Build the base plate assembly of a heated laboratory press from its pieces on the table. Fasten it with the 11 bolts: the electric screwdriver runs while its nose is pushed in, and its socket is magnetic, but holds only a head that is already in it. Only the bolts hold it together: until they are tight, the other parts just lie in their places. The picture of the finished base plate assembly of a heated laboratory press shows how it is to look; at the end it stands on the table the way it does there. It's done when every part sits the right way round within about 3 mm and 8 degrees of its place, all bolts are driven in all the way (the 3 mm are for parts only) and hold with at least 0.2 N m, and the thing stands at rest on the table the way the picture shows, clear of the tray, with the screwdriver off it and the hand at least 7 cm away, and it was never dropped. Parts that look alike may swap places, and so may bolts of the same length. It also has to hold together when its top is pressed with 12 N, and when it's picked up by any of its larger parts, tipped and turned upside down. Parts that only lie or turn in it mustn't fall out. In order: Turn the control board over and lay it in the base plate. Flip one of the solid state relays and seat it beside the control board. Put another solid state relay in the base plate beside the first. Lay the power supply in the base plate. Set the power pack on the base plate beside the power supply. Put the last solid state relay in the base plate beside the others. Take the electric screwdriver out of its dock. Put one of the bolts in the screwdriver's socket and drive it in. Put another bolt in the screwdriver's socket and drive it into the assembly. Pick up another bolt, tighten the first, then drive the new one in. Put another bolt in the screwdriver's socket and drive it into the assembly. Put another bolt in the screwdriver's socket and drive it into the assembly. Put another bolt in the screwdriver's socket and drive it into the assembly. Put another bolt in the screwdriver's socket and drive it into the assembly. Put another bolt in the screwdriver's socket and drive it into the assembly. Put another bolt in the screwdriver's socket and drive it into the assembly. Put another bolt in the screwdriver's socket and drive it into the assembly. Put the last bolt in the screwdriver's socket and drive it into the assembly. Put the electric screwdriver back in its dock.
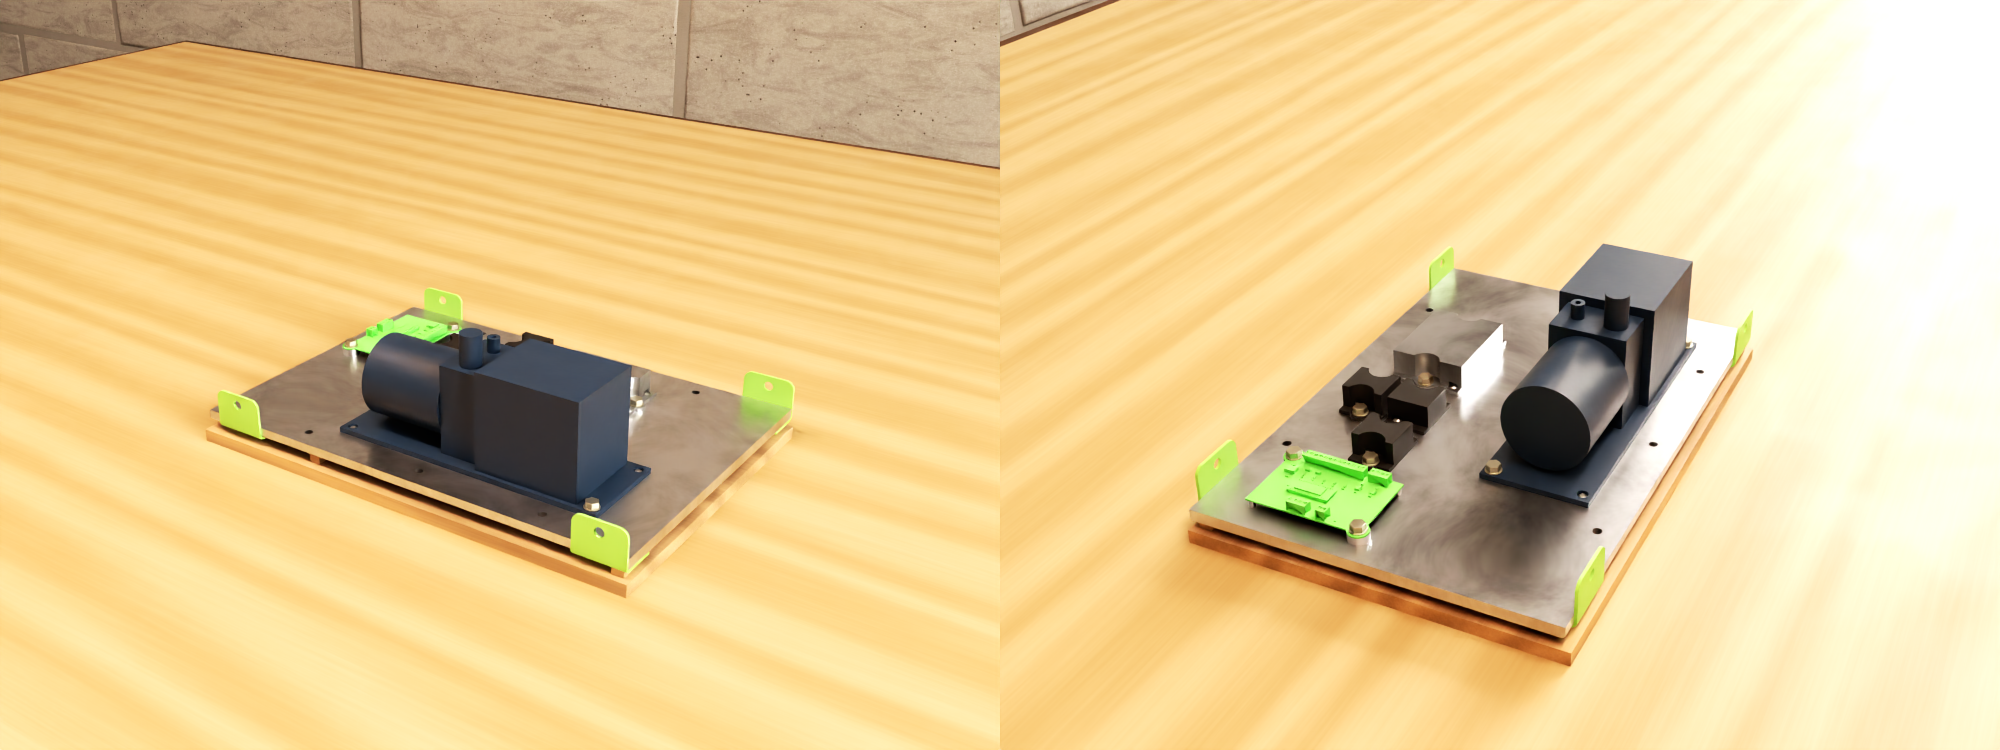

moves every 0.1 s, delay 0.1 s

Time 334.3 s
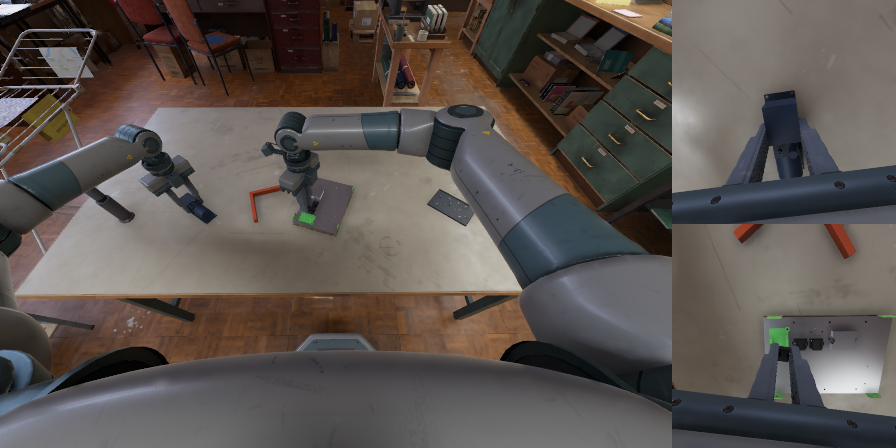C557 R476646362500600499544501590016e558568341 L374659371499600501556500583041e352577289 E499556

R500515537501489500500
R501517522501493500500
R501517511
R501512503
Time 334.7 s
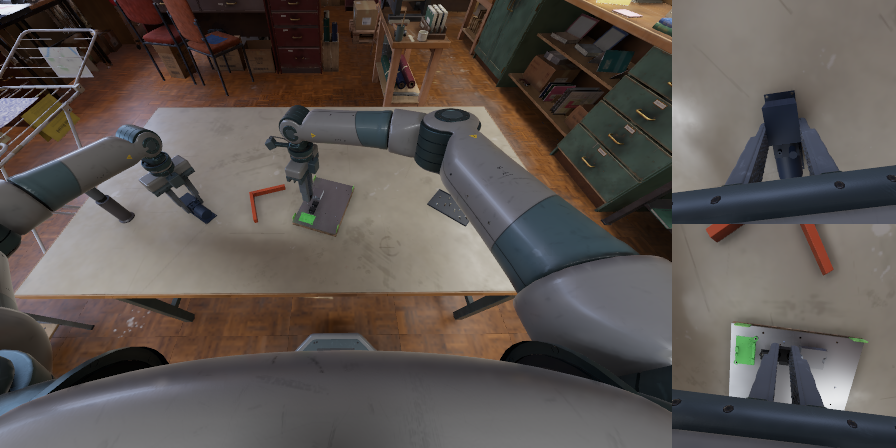C556 R480650374500600499532502595016e557569340 L379658370499600501556500583041e357576288 E499556

hold
hold
R501500499501500500500
hold
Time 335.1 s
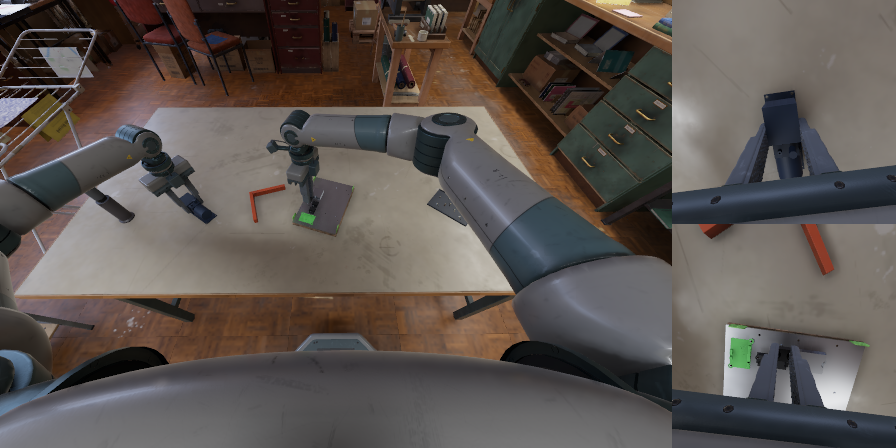C556 R480653374499600499532501595016e557571340 L379658370499600501556500583041e357576288 E499556

R501499499
hold
hold
hold
hold
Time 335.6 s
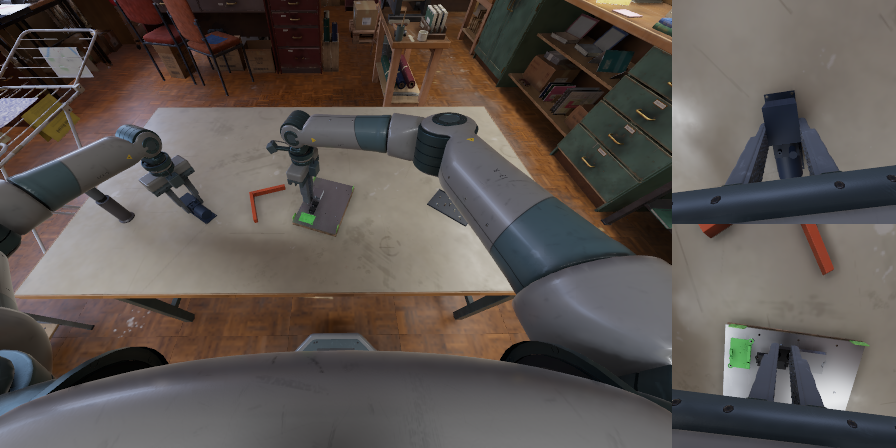C556 R480653374500600500532500595016e557571340 L379658370499600501556500583041e357576288 E499556

hold
hold
hold
hold
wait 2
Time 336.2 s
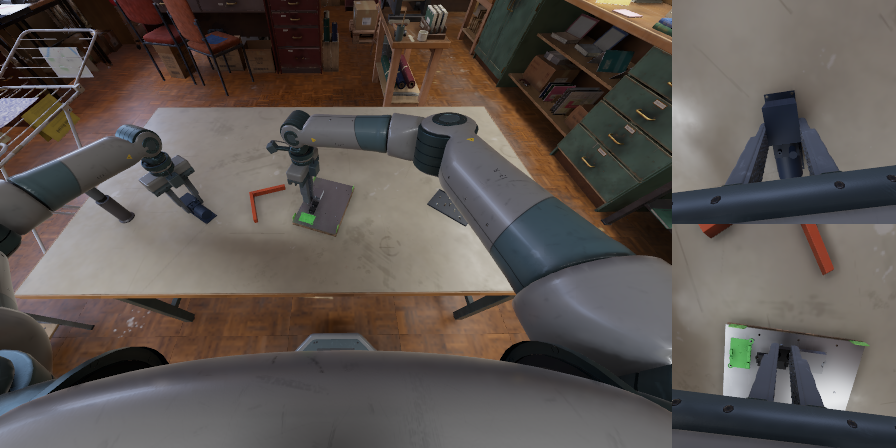C556 R481653374500600500532500595016e557571340 L379658370499600501556500583041e357576288 E499556

hold
hold
hold
hold
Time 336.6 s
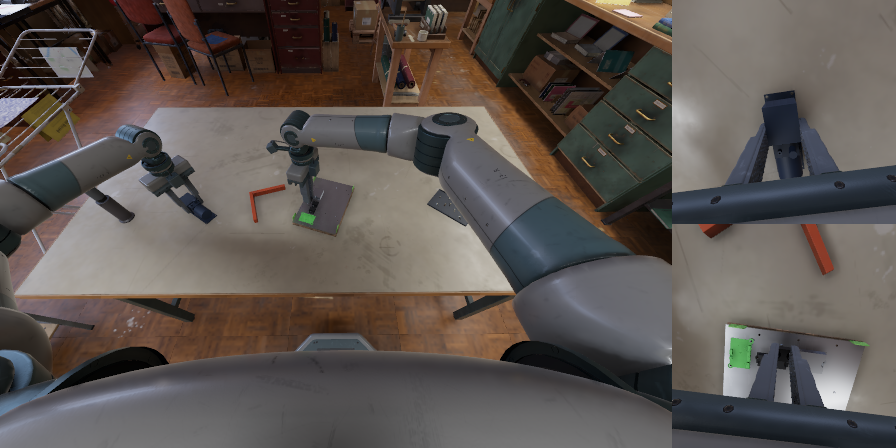C556 R480653374500600500532500595016e557571340 L379658370499600501556500583041e357576288 E499556

hold
hold
hold
hold
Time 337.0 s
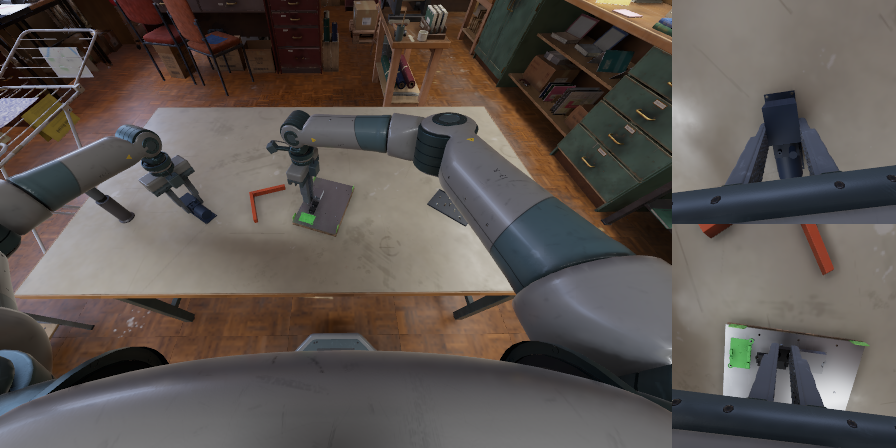C556 R480653374500600500532500595016e557571340 L379658370499600501556500583041e357576288 E499556

hold
hold
hold
hold
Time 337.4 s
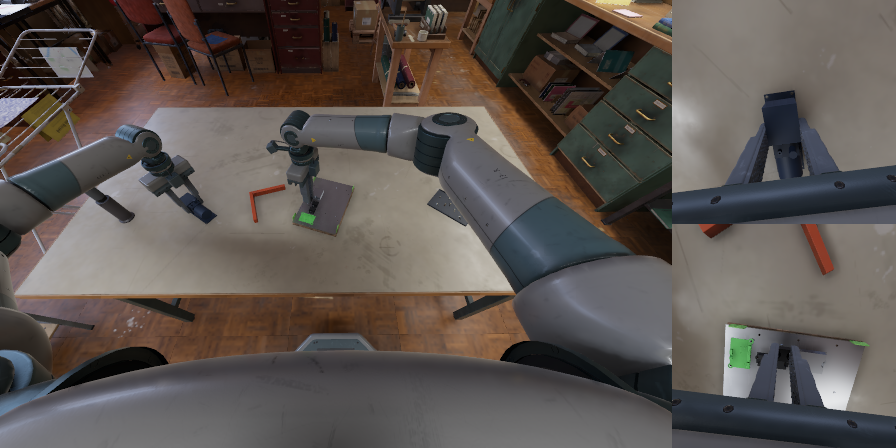C557 R476653375500600500532500595016e552571340 L374659370499600501556500583041e352577289 E499556

hold
hold
hold
hold
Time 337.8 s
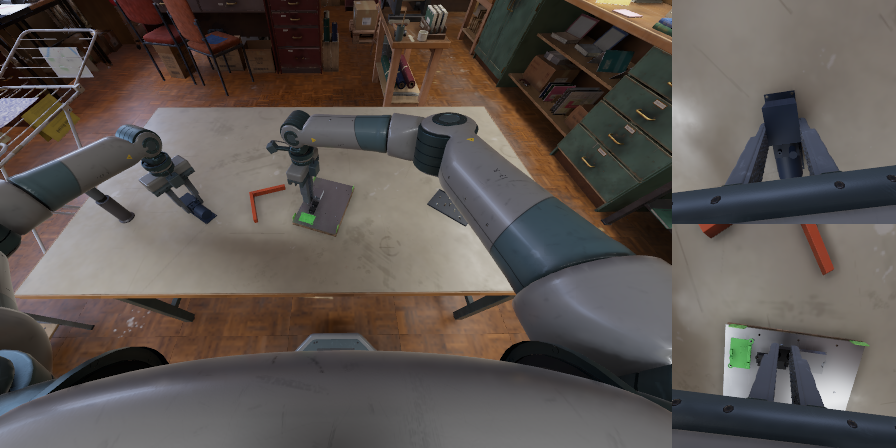C556 R480653374500600500532500595016e557571340 L379658370499600501556500583041e357576288 E499556

hold
hold
hold
hold
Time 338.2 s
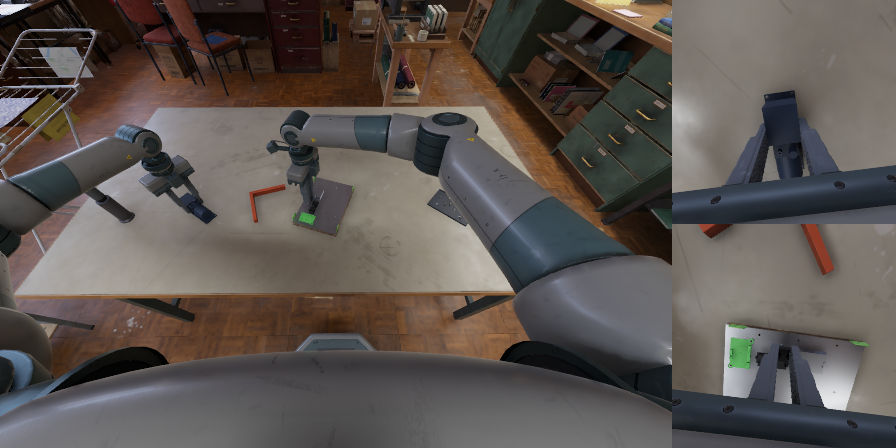C556 R480653374500600500532500595016e557571340 L379658370499600501556500583041e357576288 E499556

hold
hold
hold
hold
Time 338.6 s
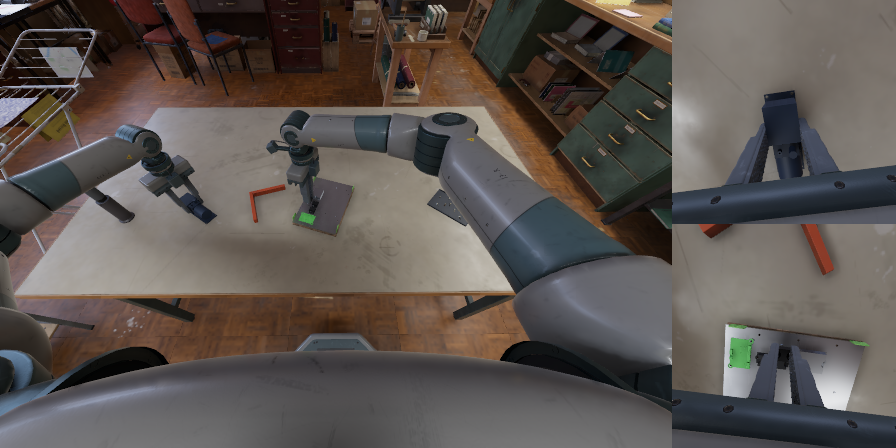C556 R480653374500600500532500595016e557571340 L379658370499600501556500583041e357576288 E499556

hold
hold
hold
hold
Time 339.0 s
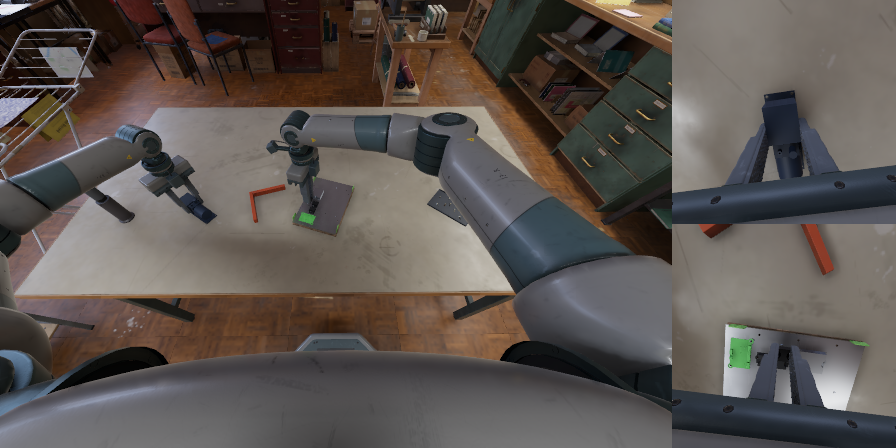C557 R476653375500600500532500595016e552571340 L374659370499600501556500583041e352577289 E499556

hold
hold
hold
hold
hold
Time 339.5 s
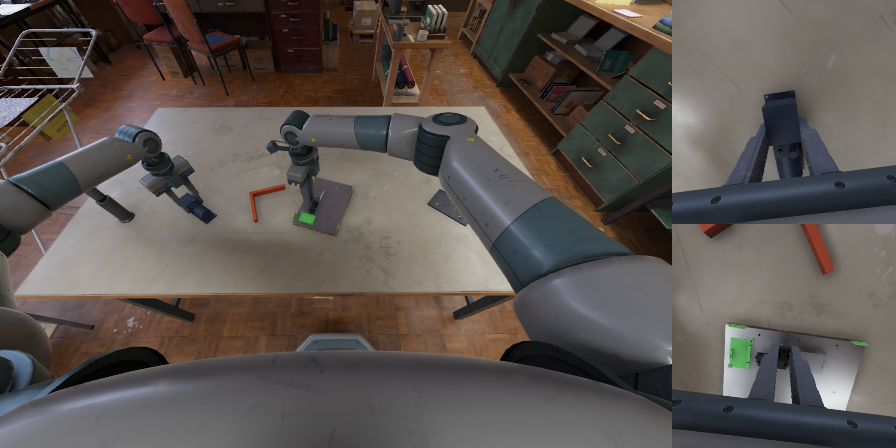C556 R480653374500600500532500595016e557571340 L379658370499600501556500583041e357576288 E499556

hold
hold
R501501499
R501504499
R501507499
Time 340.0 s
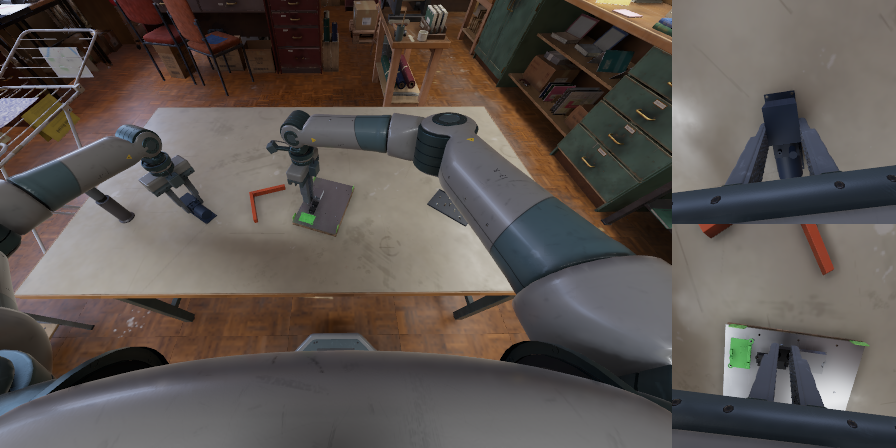C557 R476653375500600500532500595016e552571340 L374659370499600501556500583041e352577289 E499556

R500507499
R500505499
R500503499
R500502499
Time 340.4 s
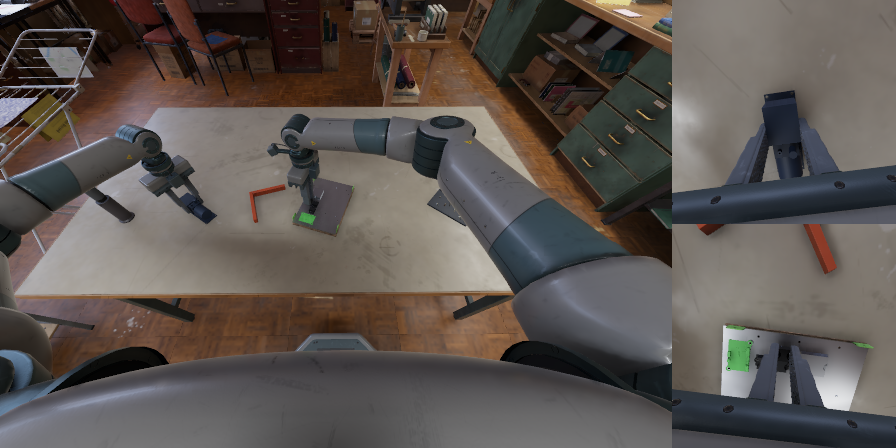C556 R480655374500600500532500595016e557572339 L379658370499600501556500583041e357576288 E499556

hold
R501501500
R501501500
R501501499
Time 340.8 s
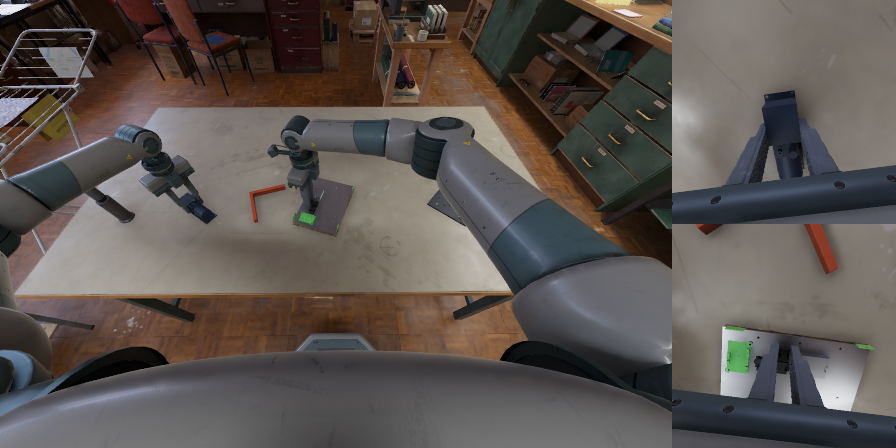C556 R480656374500600500532500595016e556573339 L379658370499600501556500583041e357576288 E499556

R501501499
R501501499
R501501499
R501501499
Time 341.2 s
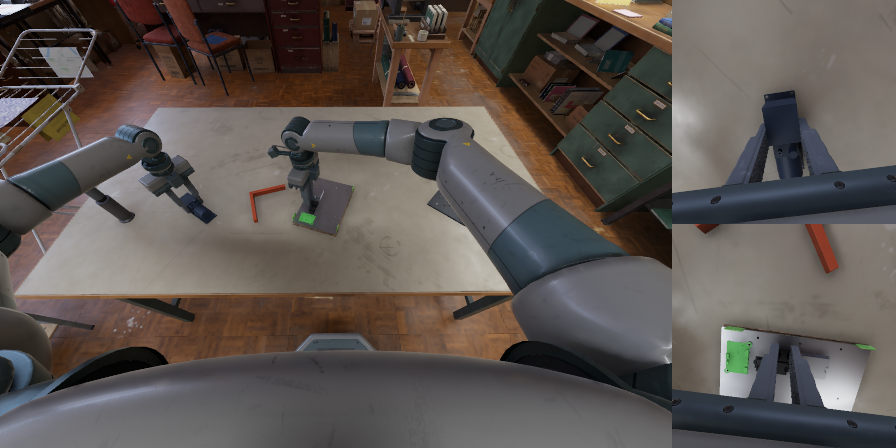C556 R480657374500600500532500595016e556573339 L379658370499600501556500583041e357576288 E499556

hold
hold
hold
hold
